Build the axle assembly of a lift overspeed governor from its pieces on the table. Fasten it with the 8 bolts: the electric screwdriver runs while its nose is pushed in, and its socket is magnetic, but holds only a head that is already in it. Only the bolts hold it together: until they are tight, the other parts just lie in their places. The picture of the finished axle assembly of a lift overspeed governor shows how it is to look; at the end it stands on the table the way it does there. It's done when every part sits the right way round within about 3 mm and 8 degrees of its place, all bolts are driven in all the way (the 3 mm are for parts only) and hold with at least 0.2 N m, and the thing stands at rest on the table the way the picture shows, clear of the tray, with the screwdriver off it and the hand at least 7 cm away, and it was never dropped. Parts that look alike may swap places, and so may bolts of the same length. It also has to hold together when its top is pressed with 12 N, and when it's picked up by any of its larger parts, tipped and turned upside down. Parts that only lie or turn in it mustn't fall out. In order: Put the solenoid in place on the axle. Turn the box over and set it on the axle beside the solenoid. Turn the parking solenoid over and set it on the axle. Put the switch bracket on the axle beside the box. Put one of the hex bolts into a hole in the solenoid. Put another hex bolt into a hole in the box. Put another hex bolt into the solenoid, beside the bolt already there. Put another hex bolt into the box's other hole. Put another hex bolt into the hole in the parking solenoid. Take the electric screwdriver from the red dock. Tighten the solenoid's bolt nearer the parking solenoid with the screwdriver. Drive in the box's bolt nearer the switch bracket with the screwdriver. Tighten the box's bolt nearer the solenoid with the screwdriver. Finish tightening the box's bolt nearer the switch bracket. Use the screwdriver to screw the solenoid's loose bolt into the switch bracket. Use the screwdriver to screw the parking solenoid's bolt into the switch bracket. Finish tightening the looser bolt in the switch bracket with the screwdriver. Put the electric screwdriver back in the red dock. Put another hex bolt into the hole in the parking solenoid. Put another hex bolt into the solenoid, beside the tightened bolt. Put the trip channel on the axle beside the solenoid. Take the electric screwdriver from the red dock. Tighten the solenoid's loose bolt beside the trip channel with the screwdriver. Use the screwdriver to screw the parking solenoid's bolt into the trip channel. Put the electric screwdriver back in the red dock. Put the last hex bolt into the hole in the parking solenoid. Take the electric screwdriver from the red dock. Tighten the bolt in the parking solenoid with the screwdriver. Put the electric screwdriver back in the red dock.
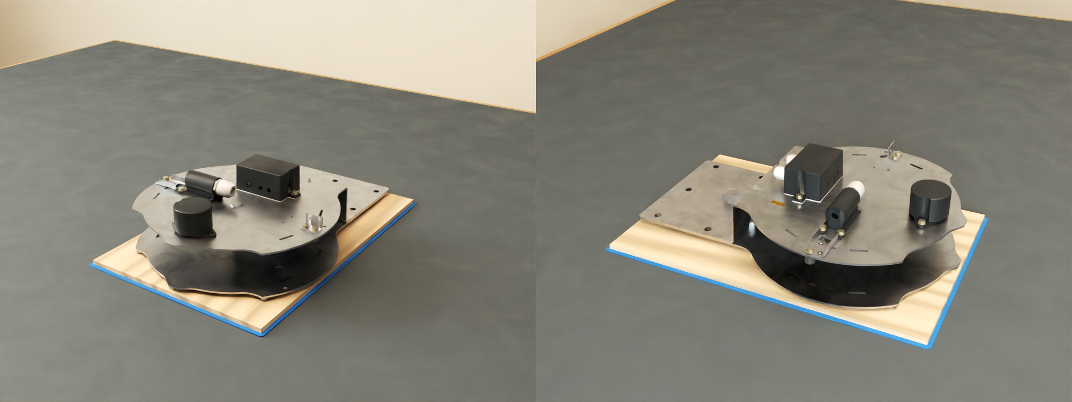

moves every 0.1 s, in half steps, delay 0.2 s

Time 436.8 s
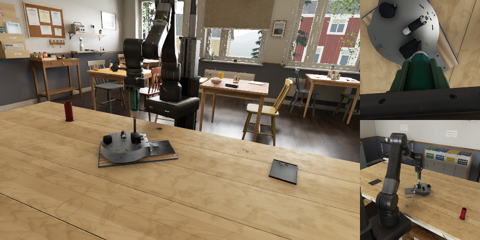C520 R457567470499600500516500599031e483455542

hold
hold
hold
hold
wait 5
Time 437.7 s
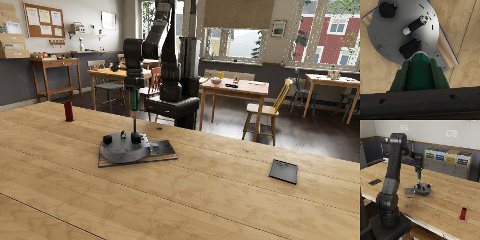C520 R457567470499600500516500599031e483455542

hold
R499500503
R501498502
R501496502
R499496503
